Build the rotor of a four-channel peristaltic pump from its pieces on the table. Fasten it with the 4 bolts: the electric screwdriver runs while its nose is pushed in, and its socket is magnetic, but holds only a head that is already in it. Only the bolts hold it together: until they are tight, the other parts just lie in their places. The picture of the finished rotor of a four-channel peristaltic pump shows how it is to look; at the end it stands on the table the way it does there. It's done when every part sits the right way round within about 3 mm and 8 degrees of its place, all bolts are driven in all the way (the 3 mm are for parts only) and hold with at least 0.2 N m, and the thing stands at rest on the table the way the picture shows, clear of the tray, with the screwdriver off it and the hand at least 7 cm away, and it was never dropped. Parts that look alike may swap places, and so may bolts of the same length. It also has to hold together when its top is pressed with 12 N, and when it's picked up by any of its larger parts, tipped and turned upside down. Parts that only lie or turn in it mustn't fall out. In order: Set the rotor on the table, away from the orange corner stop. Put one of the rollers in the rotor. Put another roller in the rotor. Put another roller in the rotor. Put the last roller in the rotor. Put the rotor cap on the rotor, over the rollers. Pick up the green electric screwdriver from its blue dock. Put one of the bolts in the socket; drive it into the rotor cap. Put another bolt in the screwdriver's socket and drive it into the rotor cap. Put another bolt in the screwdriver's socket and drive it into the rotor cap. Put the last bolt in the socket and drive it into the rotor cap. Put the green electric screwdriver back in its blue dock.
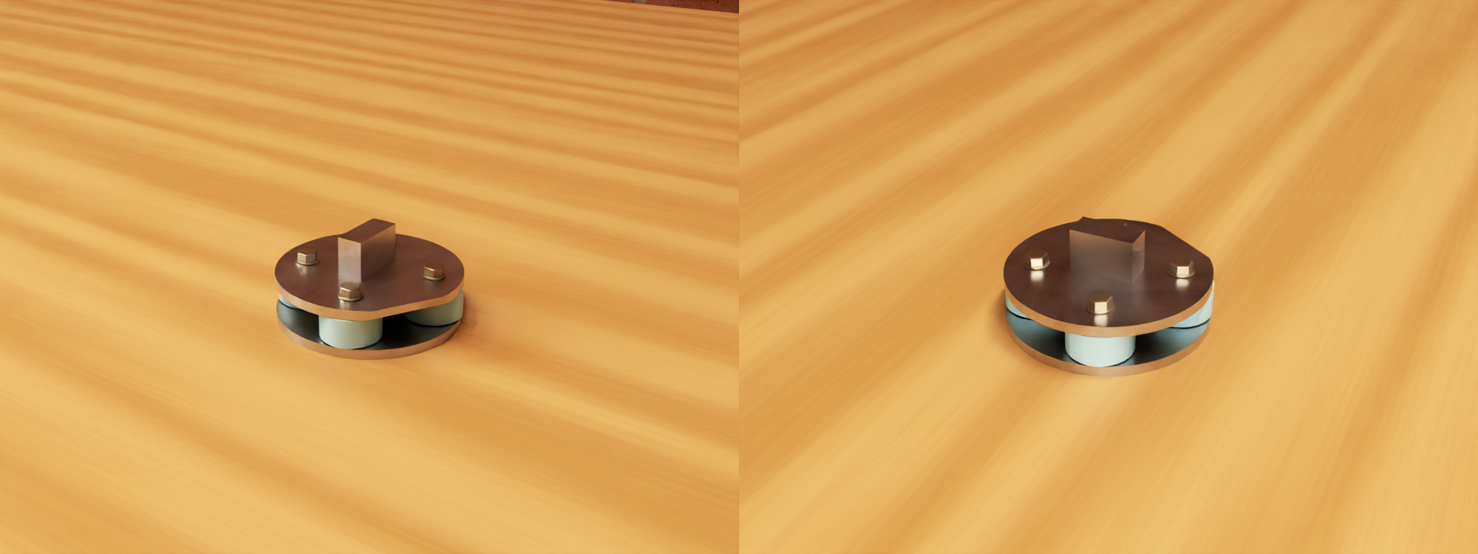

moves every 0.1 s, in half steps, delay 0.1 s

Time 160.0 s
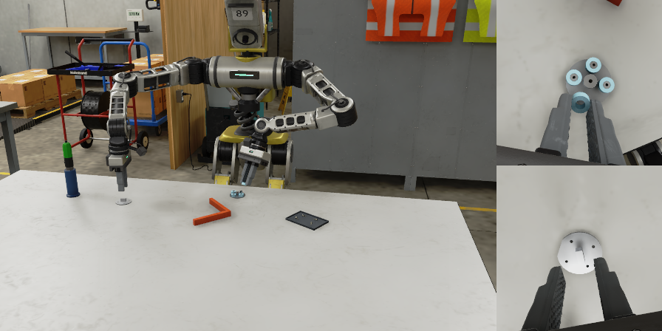C519 R389657657499600500496500400030e383579725 L494660674466587465428500569017e581596676

L493500502
hold
hold
L502500501
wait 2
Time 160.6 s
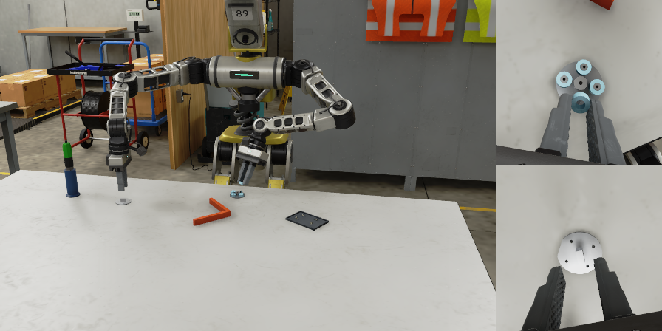C519 R389657657499600500496500400030e383579725 L493660674465586464428500569017e581597676

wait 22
L500504500
L500508500
L502516501
L502522501500502500500
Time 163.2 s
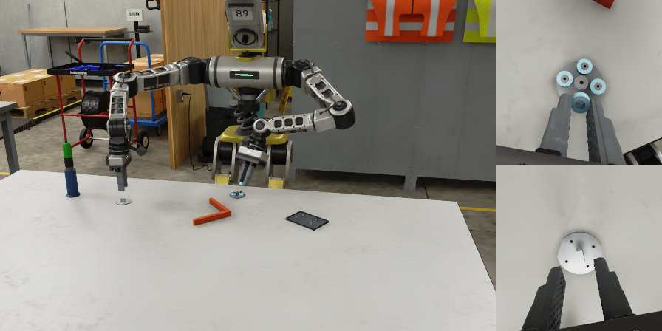C519 R389657657499600500496500400030e383579725 L493661674465586464428500569017e581598676

L502522501
L500518500
L500512500
L499504497
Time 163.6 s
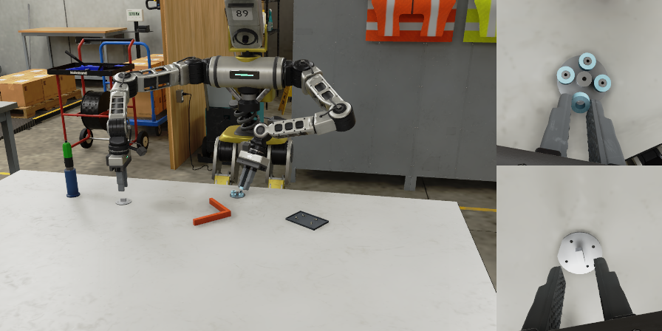C519 R389657657499600500496500400030e383579725 L493666674465586464429500570017e581600677

L497500497
L495500496
L497502497506500496500
L497502497513500485500e474480483
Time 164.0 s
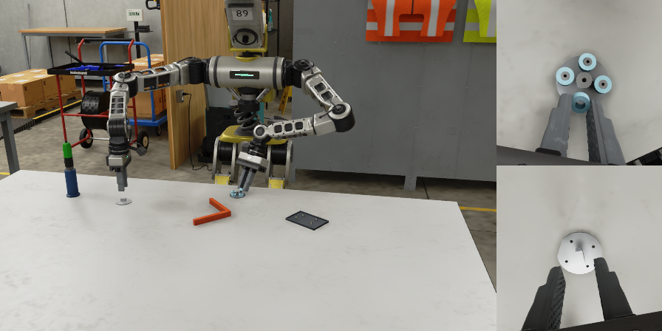C519 R389657657499600500496500400030e383579725 L493666674465587464429500570017e580600677

L499500497519500479500
L499502497523500476500
L500502500525500476500
L500502500525500476500
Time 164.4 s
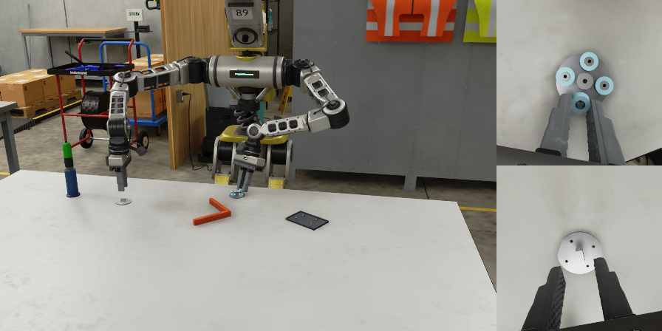C519 R389657658499600500496500400030e383578725 L492666673477594476429501570017e574596673

L501502498522500478500
L501502498522500478500
L498504499519500481500
L497504501512500489500
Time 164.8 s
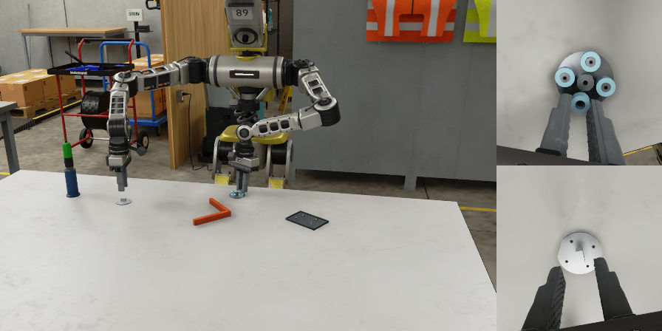C519 R389657657499600500496500400030e383578725 L492667673496600495429500570017e563593670

L500506500506500496500
L500506500
L500506500
hold
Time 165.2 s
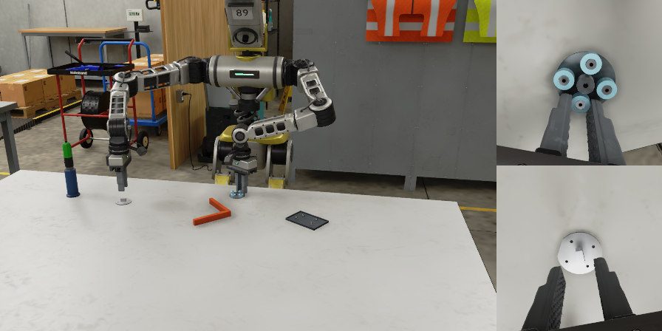C519 R389657657499600500496500400030e383578725 L492668673500600500429500570017e562594670

hold
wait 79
L500502500500500500515
L500502500500500500508
hold
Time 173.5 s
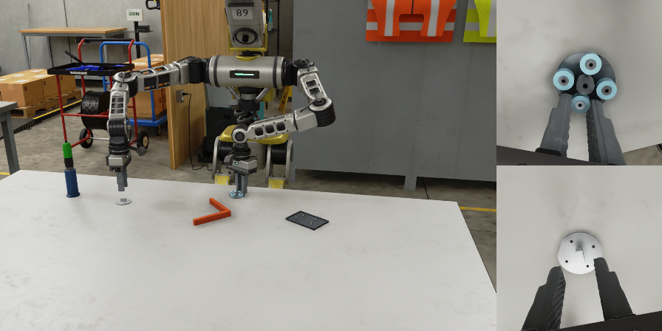C519 R389657657499600500496500400030e383578725 L492668673500600499429500570032e562594670

hold
R500500500500500500503
R500504500 L500496500
R500508500500500500491 L500488500
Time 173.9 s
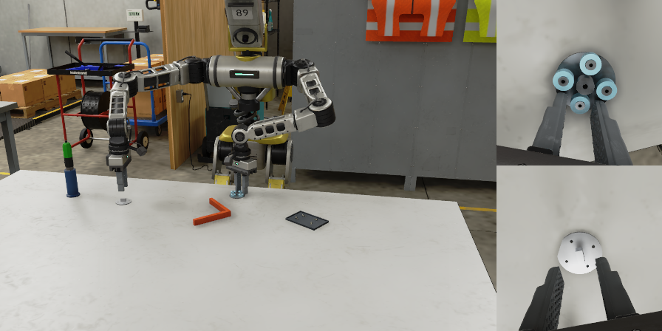C519 R389657657499600500496500400033e383579725 L492668673500600499429500570025e562594670

R500518500 L503476499
R498528499500502500497 L506464496501502498503
R498534499 L516464484501508496500e511470493
R500534500 L529468469500514494492
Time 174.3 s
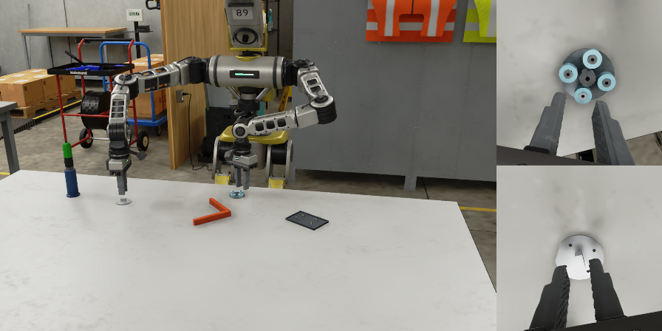C519 R389662657500600501495501400021e384581724 L494661671501600500431501572028e564590669

R500530500 L547480452501520492500
R498522499 L560494438502528488491
R498516499 L569502432502532486500
R500510500500502500503 L571502431502534486500
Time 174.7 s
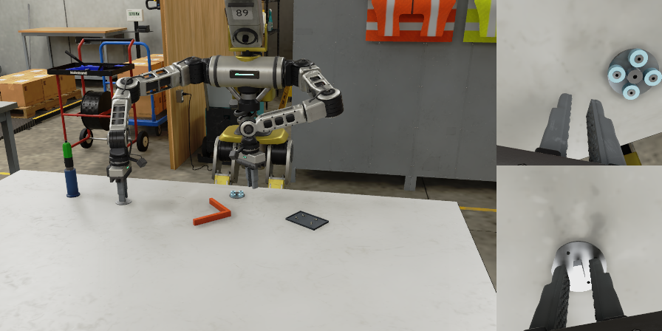C519 R389668657500600501495501400021e385584723 L506659659509600500446505584017e570585669

L574504429502534486500
R500500500500500500496 L576504430504532487500
L574504429504532487500
L572504427505534485503
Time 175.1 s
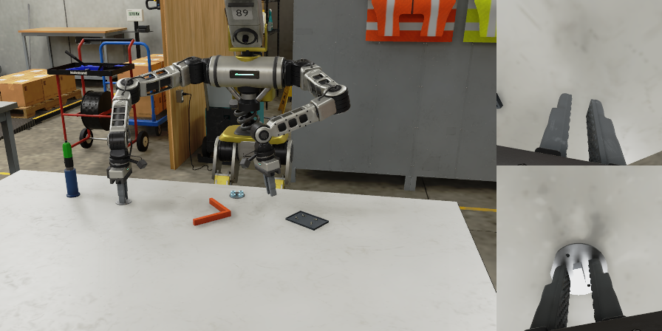C519 R389668657500600501495501400020e385584723 L522660644519598499469507595017e575582670

L572504429507534485500
L572502429509532486495
L569502432506530487500
L560502440506528487500
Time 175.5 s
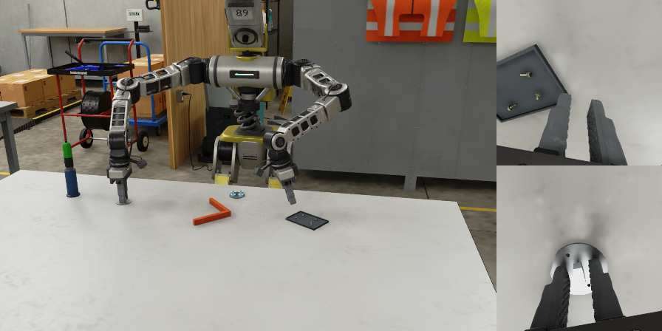C519 R389668657500600501494501400020e385584723 L536660630528596500490503599015e575582670

L547502452505522491500
L530500468502516494500
L516500482499510496500
hold
